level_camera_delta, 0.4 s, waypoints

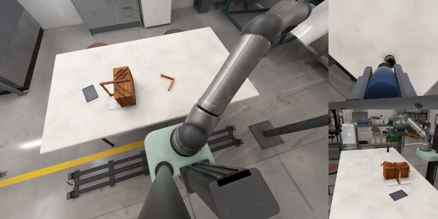R 517 482 586, -24 96 11, 46 1 89, 34. Base. Camera 795, 0 91 40, 100 0 0

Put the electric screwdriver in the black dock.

R538520502501504499490 B500500500
